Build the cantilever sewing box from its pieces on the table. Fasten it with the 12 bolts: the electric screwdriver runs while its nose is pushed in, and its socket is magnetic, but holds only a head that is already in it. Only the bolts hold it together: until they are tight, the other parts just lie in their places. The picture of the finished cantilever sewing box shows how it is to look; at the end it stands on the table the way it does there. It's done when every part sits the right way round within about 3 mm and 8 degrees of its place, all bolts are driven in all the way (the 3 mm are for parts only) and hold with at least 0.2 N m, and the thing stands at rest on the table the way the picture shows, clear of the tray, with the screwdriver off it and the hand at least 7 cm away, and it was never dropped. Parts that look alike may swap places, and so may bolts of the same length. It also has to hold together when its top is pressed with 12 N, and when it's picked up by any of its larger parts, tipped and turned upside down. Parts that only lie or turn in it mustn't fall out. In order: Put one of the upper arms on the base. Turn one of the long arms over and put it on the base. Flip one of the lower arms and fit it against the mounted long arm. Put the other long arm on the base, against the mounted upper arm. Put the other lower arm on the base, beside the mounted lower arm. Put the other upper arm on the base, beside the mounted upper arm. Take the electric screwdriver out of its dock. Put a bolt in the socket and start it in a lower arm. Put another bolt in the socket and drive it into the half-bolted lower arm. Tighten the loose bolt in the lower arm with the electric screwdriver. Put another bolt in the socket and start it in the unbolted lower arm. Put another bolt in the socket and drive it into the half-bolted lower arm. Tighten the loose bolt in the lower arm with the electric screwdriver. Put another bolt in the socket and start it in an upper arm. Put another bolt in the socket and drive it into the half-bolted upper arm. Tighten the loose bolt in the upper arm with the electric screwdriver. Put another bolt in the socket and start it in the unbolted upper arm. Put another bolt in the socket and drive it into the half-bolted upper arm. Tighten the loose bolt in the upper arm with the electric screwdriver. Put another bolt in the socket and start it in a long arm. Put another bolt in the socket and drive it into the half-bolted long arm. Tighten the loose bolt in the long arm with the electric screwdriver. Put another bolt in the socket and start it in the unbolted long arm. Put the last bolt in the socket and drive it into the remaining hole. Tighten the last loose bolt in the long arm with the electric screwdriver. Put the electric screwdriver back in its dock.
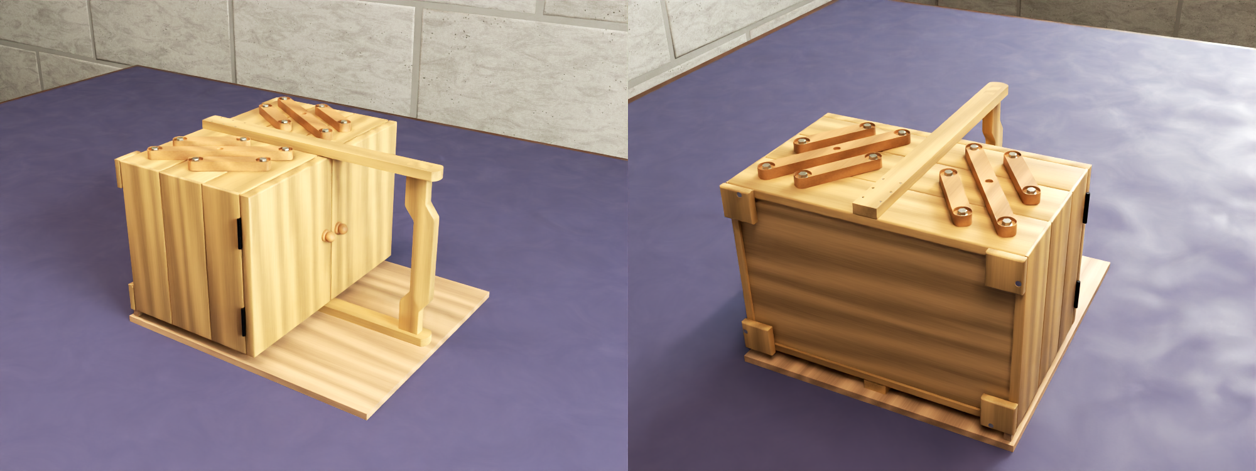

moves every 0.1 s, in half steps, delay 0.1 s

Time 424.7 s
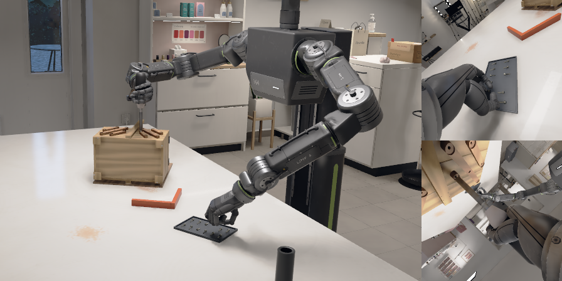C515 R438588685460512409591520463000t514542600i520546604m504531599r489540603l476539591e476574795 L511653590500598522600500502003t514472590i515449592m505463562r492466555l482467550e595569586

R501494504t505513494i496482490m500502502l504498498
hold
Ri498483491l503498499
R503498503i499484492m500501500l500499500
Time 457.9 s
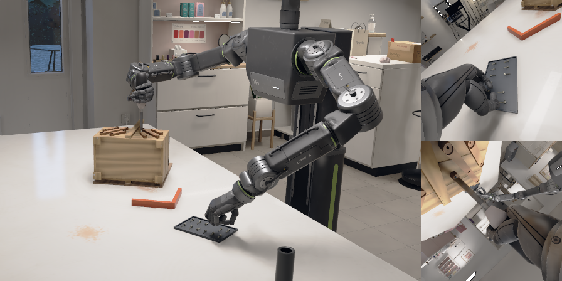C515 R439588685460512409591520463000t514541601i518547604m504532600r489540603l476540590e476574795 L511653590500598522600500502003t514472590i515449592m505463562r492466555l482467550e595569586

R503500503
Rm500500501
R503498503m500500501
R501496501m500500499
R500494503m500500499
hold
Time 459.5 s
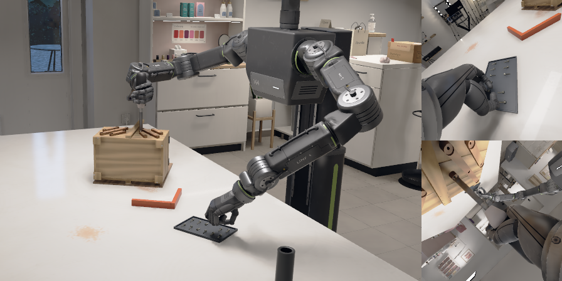C515 R439588685460512409591520463000t514541601i518546604m504532600r489540603l477539590e476574795 L511653590500598522600500502003t514472590i515449592m505463562r492466555l482467550e595569586

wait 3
R501498501
R503496500l501499499
R503494500
R503494497m500501501
hold
R503498500
hold
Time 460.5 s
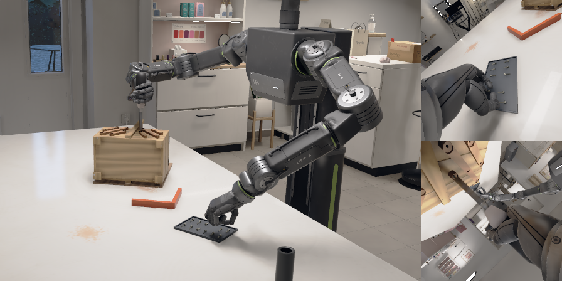C515 R439587685460512409591520463000t514541601i518546604m504532600r489540603l477539590e476574795 L511653590500598522600500502003t514472590i515449592m505463562r492466555l482467550e595569586

R503500503
R503500503
hold
R501500501l500499500
hold
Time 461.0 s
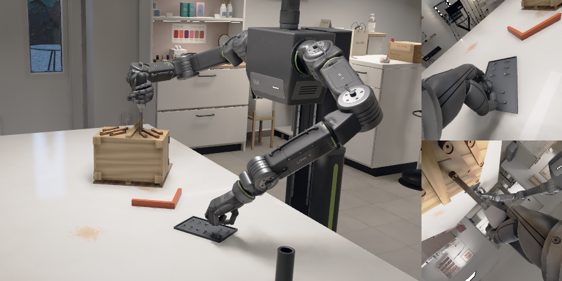C515 R439588685460512409591520463000t514541601i518546604m504532600r489540603l477539590e476574795 L511653590500598522600500502003t514472590i515449592m505463562r492466555l482467550e595569586

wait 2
Rm500500501
Rm500499500
hold
R503496503
hold
R501494504
R501494504
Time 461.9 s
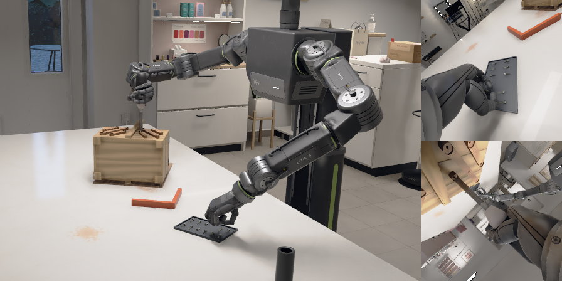C515 R439588685460512409591520463000t514541601i518546604m504532601r489540603l477539590e476574795 L511653590500598522600500502003t514472590i515449592m505463562r492466555l482467550e595569586

Rm500500499
R503498503
R503500503t503513494
R503502503
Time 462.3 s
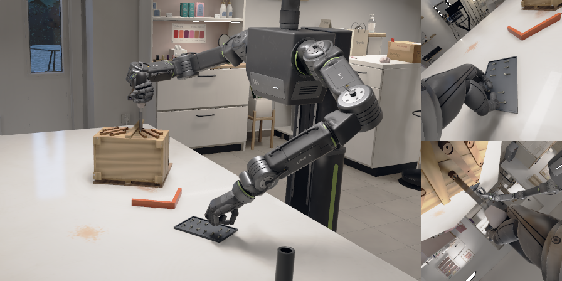C515 R439587685460512409591520463000t514541601i518546604m504532600r489540603l477539590e476574795 L511653590500598522600500502003t514472590i515449592m505463562r492466555l482467550e595569586

hold
hold
R503502500
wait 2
R501500501
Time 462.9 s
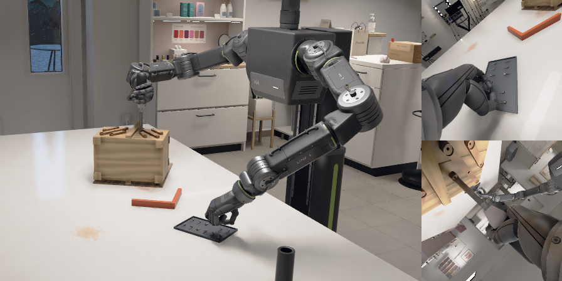C515 R439588685460512409591520463000t514541601i518546604m504532600r489540603l477539590e476574795 L511653590500598522600500502003t514472590i515449592m505463562r492466555l482467550e595569586

Rt504514494m500499500
hold
hold
hold
hold
hold
hold
Rm500499499
hold
hold
hold
hold
hold
hold
hold
hold
hold
hold
hold
hold
hold
Rl501499500
hold
hold
hold
hold
hold
hold
hold
hold
hold
hold
Rl502498499
hold
hold
Rm500499499
Rt505515493
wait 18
R501498501
R501496501
hold
hold
hold
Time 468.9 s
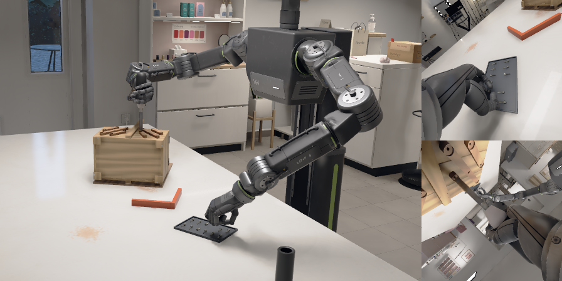C515 R439588685460512409591520463000t514541601i518546604m504531599r489540603l477539590e476574795 L511653590500598522600500502003t514472590i515449592m505463562r492466555l482467550e595569586

hold
Rt504515493
hold
hold
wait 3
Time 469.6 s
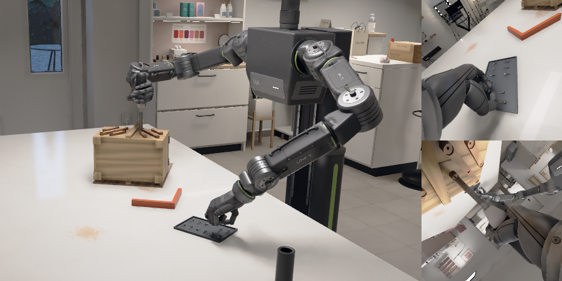C515 R439588685460512409591520463000t514541601i518546604m504531599r489540603l477539590e476574795 L511653590500598522600500502003t514472590i515449592m505463562r492466555l482467550e595569586

Rl500499500
hold
hold
hold
hold
Rl501499499
hold
hold
Rl501499500
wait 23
Rl500499499
hold
hold
hold
hold
hold
hold
hold
hold
hold
hold
hold
hold
hold
Rt503514493
hold
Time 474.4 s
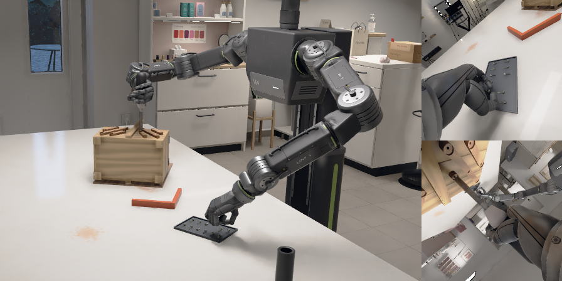C515 R439588685460512409591520463000t514541601i518546604m504531599r489540603l477539590e476574795 L511653590500598522600500502003t514472590i515449592m505463562r492466555l482467550e595569586

hold
Rt504514494
hold
hold
hold
Rt504515493
hold
hold
hold
hold
hold
Rl499499500
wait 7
Rl500498500
hold
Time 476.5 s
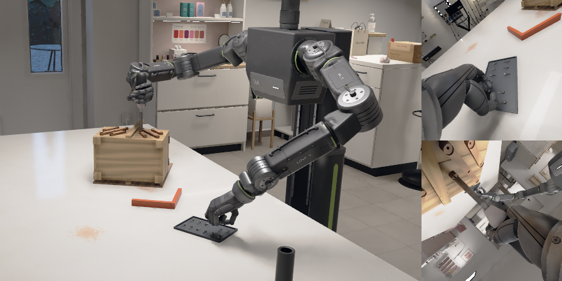C515 R439588685460512409591520463000t514541601i518546604m504531599r489540603l477540590e476574795 L511653590500598522600500502003t514472590i515449592m505463562r492466555l482467550e595569586

hold
hold
Rl500499499
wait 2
Rl501498499
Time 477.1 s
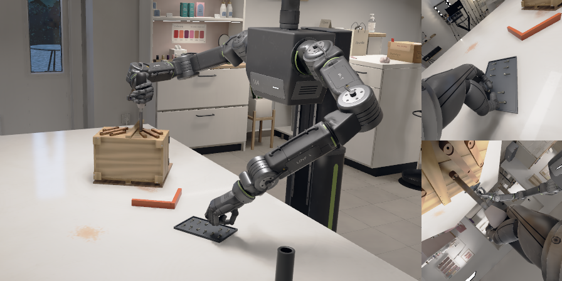C515 R439588685460512409591520463000t514541601i518546604m504531599r489540603l477539590e476574795 L511653590500598522600500502003t514472590i515449592m505463562r492466555l482467550e595569586

hold
hold
Rl500499500
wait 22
Ri498484492
hold
hold
Ri498483491l501498499
hold
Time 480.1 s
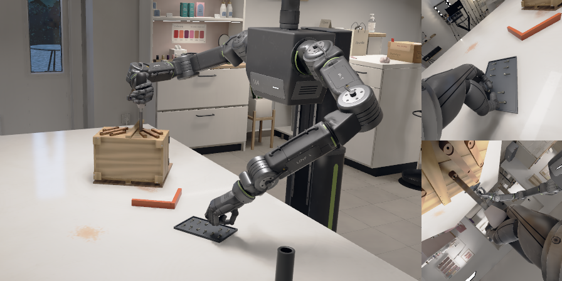C515 R439588685460512409591520463000t514541601i519546604m504531599r489540603l477539590e476574795 L511653590500598522600500502003t514472590i515449592m505463562r492466555l482467550e595569586

Ri498484492
Ri500485493l500499500
hold
Ri497482491
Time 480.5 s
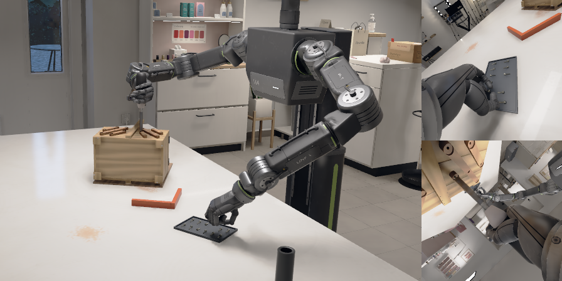C515 R439587685460512409591520463000t515541601i522545603m504531599r489540603l477539590e476574795 L511653590500598522600500502003t514472590i515449592m505463562r492466555l482467550e595569586

Rt504514493i493482490m500502501l505497498
Ri495483491m500502502
Ri498484492l502498499
Ri499484492l499501500
